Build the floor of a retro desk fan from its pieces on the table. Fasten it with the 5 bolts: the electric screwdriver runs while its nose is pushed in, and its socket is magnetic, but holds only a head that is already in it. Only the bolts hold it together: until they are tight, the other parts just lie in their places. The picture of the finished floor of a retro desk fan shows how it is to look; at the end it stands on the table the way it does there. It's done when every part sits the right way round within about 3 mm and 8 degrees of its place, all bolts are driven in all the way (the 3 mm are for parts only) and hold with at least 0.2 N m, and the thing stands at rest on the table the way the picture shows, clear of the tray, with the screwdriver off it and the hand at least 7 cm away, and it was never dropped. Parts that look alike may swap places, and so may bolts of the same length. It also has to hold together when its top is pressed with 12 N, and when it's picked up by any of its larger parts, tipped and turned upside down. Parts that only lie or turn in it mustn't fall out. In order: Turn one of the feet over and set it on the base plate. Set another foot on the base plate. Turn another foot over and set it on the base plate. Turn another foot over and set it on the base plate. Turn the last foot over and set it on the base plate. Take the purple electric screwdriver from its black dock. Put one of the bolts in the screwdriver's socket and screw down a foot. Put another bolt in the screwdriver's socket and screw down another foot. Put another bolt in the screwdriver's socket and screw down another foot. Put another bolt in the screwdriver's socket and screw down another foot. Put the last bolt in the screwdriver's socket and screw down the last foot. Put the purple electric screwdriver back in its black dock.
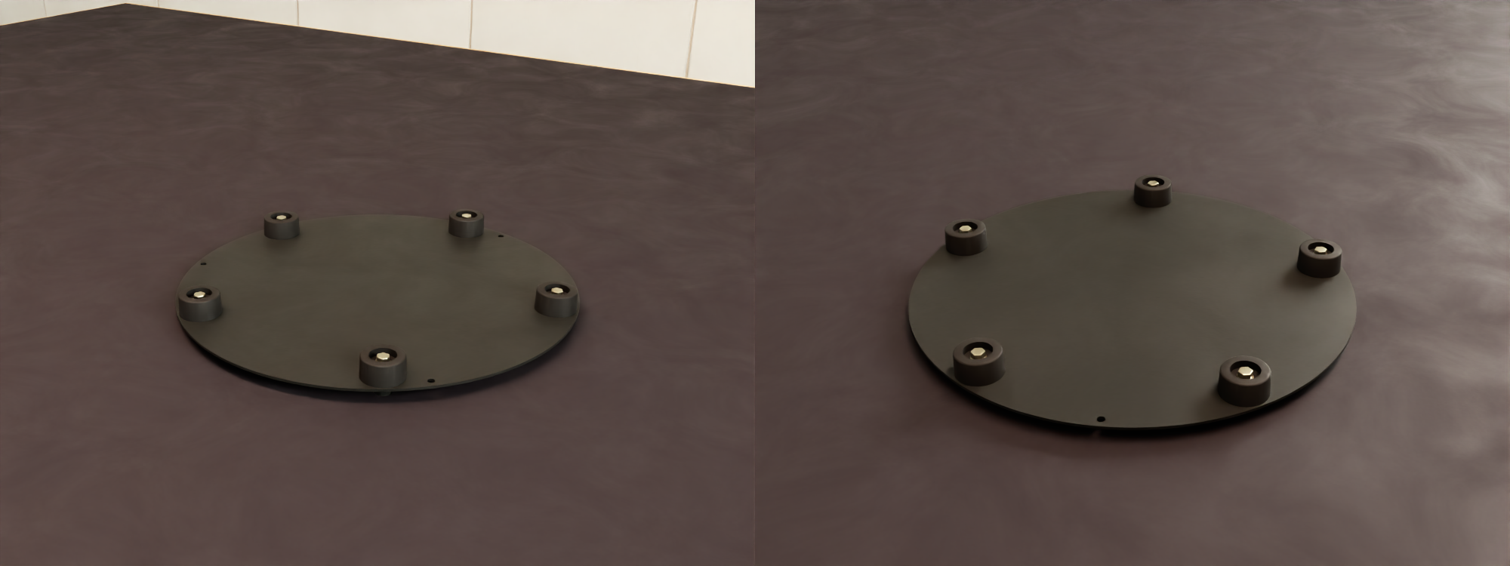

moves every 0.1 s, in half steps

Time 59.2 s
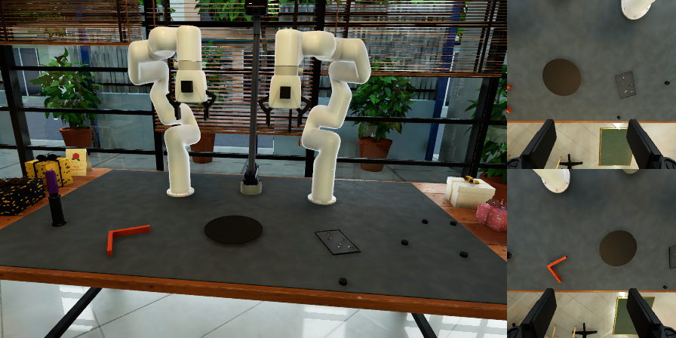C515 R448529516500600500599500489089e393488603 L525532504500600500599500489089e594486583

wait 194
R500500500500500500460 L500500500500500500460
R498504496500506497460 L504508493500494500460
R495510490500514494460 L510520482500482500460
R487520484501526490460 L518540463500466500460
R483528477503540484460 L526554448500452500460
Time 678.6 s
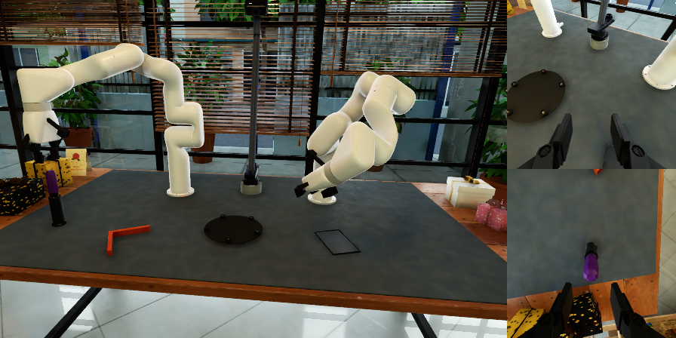C515 R323563510501600500469500405051e406487575 L545585495462562569588500548052e612501538

done
